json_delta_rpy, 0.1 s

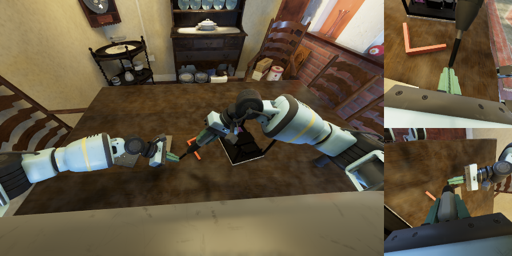R 424 -67 222, 1 57 -82, 0 82 57, 33. L 427 53 70, -1 -72 -70, -100 1 0, 2. Base. Camera 145 -5 629, 64 -4 -77, -6 -100 0

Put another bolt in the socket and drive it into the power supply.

{"right": {"position": {"x": 0.0, "y": 1.3, "z": -2.1}, "grip": 0.20}, "left": {"grip": 0.00}}
